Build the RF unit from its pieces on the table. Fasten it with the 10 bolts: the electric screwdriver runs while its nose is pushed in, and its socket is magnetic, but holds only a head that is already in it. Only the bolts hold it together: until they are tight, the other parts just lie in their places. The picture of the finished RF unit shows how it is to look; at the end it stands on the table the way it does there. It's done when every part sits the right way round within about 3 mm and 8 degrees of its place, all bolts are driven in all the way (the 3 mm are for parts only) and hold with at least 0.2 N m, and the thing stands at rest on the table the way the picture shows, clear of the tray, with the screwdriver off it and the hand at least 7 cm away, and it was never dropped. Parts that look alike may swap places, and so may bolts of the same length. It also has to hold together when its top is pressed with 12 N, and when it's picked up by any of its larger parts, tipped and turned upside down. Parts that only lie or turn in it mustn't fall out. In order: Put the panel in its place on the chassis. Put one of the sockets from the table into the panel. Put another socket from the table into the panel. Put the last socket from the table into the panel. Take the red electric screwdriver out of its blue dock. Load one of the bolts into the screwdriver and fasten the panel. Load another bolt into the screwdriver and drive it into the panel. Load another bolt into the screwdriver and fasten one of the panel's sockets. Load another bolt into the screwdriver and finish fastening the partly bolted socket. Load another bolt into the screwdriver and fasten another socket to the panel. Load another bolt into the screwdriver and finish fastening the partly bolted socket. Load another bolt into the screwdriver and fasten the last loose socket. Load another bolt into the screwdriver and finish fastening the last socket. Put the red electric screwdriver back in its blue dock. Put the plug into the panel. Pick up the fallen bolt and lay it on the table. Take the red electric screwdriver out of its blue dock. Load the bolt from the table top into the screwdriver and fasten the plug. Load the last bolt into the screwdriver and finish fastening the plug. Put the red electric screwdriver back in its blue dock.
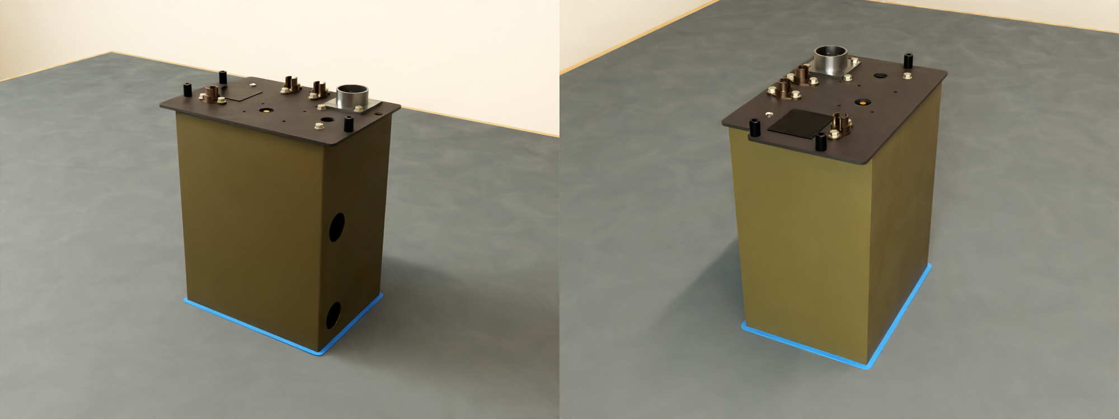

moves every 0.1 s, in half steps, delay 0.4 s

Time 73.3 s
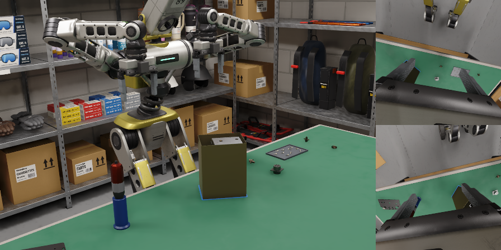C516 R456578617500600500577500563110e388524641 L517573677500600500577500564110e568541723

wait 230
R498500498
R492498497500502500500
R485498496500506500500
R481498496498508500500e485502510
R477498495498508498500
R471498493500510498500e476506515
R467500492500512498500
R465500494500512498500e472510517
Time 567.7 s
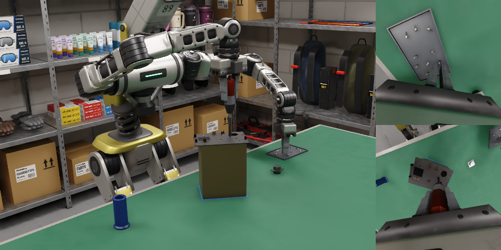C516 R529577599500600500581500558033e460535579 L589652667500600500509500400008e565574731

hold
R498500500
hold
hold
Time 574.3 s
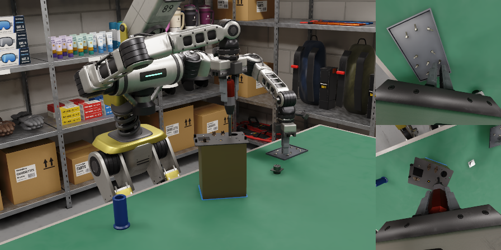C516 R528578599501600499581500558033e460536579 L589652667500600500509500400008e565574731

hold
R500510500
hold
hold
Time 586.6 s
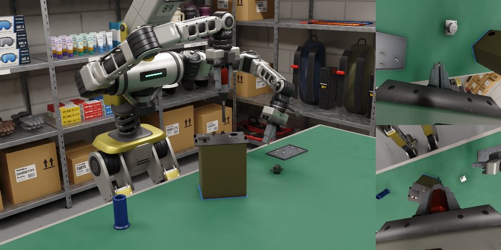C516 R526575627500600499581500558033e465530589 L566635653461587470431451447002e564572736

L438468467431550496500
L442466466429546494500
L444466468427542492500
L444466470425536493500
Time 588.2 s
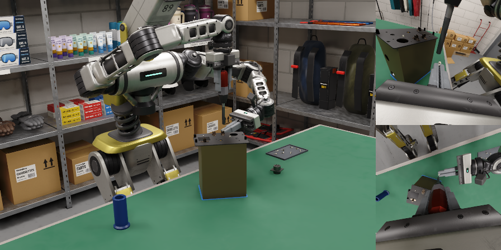C516 R526577628500600499581500558033e466531589 L525616630421524443442500581002e564582730

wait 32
R498502502
R497506506
R495512507
R493518509
R495516507
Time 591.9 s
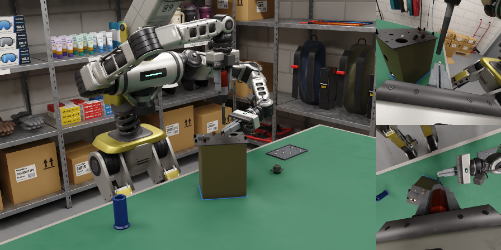C516 R526577628500600499581500558033e466531589 L525616630421524443442500581002e564583730

R498510502 L500498500
R500506500
R500504500
hold
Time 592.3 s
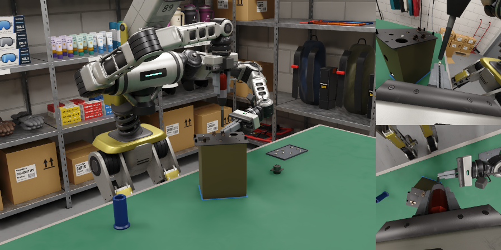C516 R525579630500600499581500558033e466532588 L525616630421524443442500581002e564583730

R502500502
R500500502
hold
R498500500
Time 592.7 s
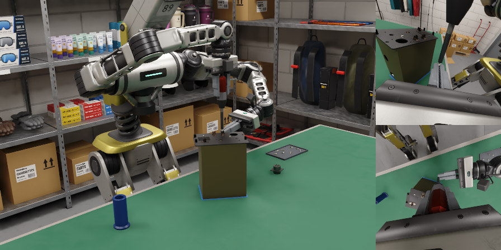C516 R525582630500600499581500558033e466532588 L525616630421524443442500581002e564583730

hold
R498500498
hold
R500500498
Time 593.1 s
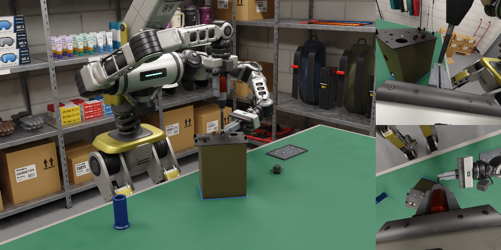C516 R525582630500600499581500558033e467532588 L525616630421524443442500581002e564583730

R502500498
R504502500
R502502502
hold
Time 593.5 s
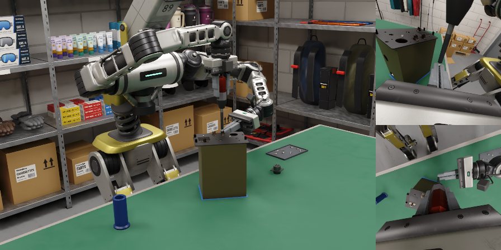C516 R525582630500600500581500558033e466533587 L525616630421524443442500581002e564583730

hold
hold
L500498500
hold
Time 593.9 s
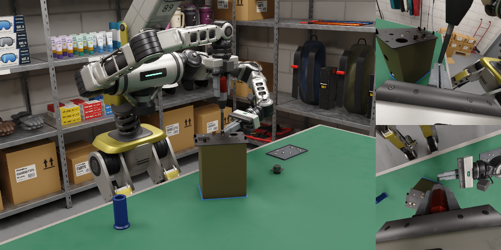C516 R525582630499600499581501558033e467533588 L525616630421524443442500581002e564583730

R498502500
hold
hold
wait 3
R500500500500482500500
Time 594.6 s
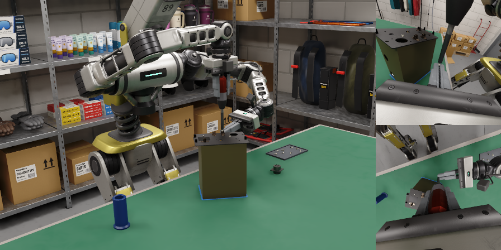C516 R525582630500600499581500558033e467533588 L525616630421524443442500581002e564583730

R500500498500456500500e502504500
R502500498500442500500
R500500500500438500500
R500500502500438500500
R500502502500440500500
R500502500500440500500
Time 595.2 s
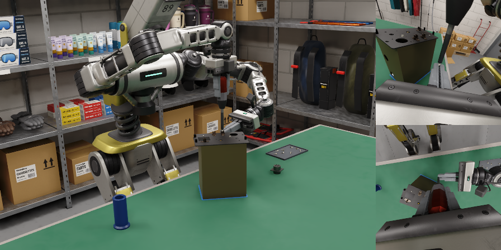C516 R525582630500600500567500574033e467533588 L525616630421524443442500581002e564583730

R498502498500438500500
R498502498500438500500
R498500498500440500500
R500498500500458500500
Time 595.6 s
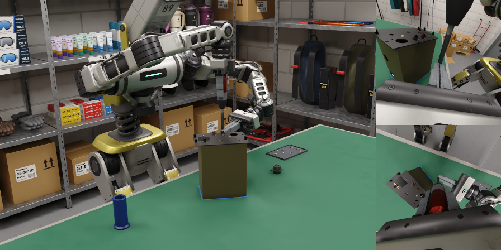C516 R525582630500600499528501596033e468536587 L525616630421524443442500581001e564583730

R500498500500482500500
hold
hold
hold
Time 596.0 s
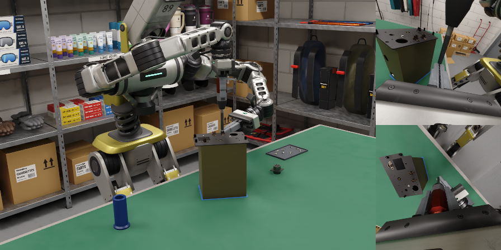C516 R525582630500600500484500599033e468539586 L525616630421524443442500581001e564583730

hold
hold
hold
hold
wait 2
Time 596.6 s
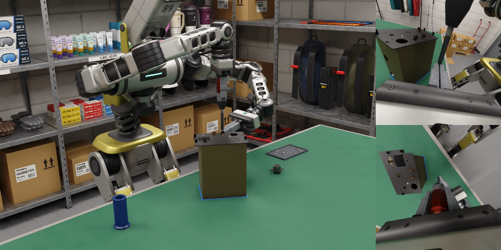C516 R525582630500600500480500598033e469540586 L525616630421524443442500581001e564583730

hold
hold
R498498500498500500500
hold
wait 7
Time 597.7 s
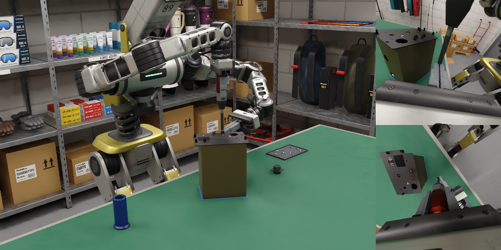C516 R525582630501600500480500598033e469539586 L525616630421524443442500581001e564583730

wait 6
L500500500500500500514
L500500500500500500513
R500498500
hold
hold
R500498500
hold
L500500502
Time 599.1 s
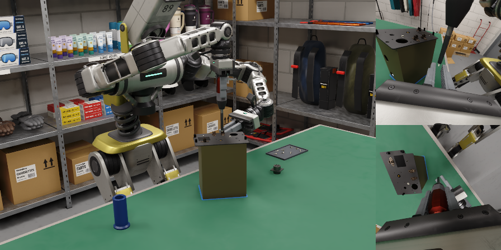C516 R525582630500600499480501598033e469539586 L525616630421524443442500581014e564583730

R500494500 L502500504
R500488500 L511500509
R502484498500502500500 L520500514504500500503
R503478488500512500500 L526500519514496500500
R505474473500524500500e490482497 L535502524525492503494
R511472452500538500500 L544510533541486503500
R517474434500550500500 L553518538555480504500
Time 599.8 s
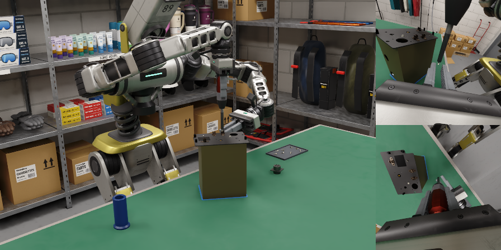C516 R525581630500600499480501598033e469539586 L526616630421524443442500581014e564582731

R520478415500564500500 L557528544567472504500
R523482405500576500500 L560536546573466506500
R525482403500580498500 L566540547577458503500
R526484408500574498500 L568540547577454501503
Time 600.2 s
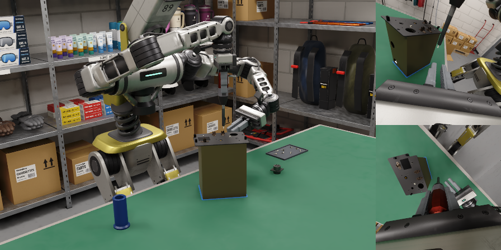C516 R526577624500600499497501600033e467536586 L533617636424533444437484576011e563577735

R521488421500564500500 L566538547572448500500
R515492436498552500500 L564538545570442498495
R511494456498536500500 L564538547566438494500
R507494473500522500500 L564536547561434491500
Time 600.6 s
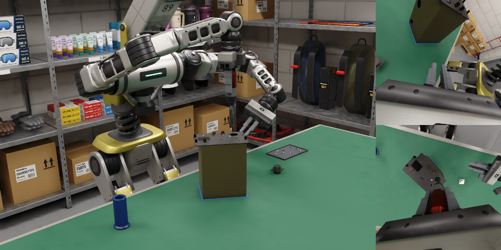C516 R531573604500600500549500587033e464535583 L547624646436559451423450540011e562572739

R503496488500510500500 L564534547555430488500
L564532547551428484500
L564532549546426481500
L562532547542428479500
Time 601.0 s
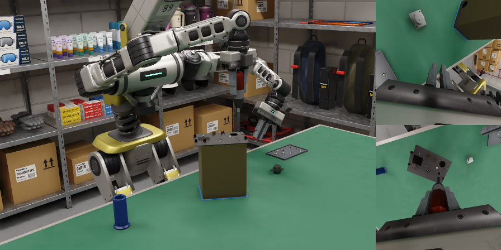C516 R535571590500600499579501562033e465535584 L561632656455582465419446478009e561570741

L553532542534436478500
L542530535526448481500
L529530527519460486500
L520530516511472489500
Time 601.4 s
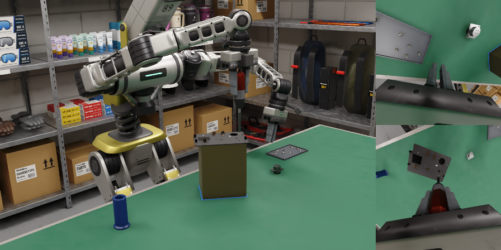C516 R535571589499600500581501558033e466535585 L573639665476595480437469429009e560570741

L511526507505486493500
L504520502
L502514500
L500510500
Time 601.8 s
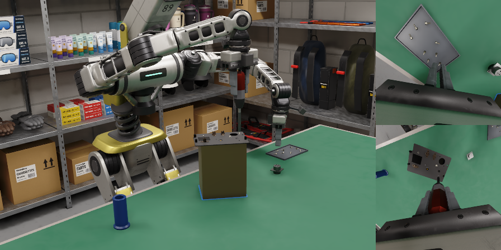C516 R535571589500600499581501558033e466535585 L583645673496600496472495404009e561571740

L500504500
hold
hold
hold
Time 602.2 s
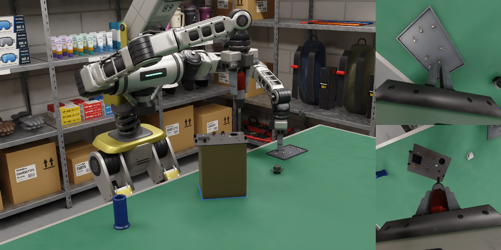C516 R535571589500600500581501558033e466535585 L586651675500600500481500402009e562573739

hold
hold
hold
hold
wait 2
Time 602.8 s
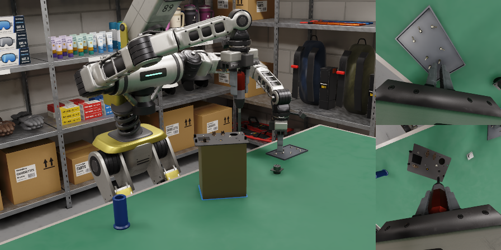C516 R535571589500600500581501558033e466535585 L586651675500600500481500402009e562573738

hold
hold
hold
hold
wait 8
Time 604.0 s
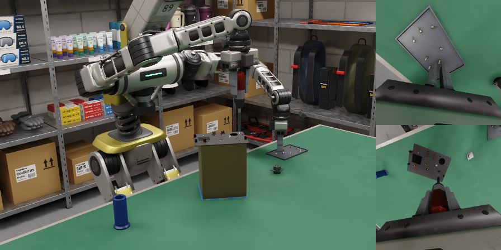C516 R535571589500600500581501558033e466535585 L586651675500600500481500402009e562573738

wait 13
R500502500
R500506500
R498512500
R498516502
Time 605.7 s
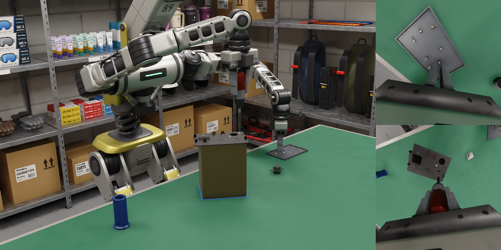C516 R535571589500600500581501558033e466535585 L586651675500600500481500402009e562573738

R500516502
R500512502
R500508502
R500506500
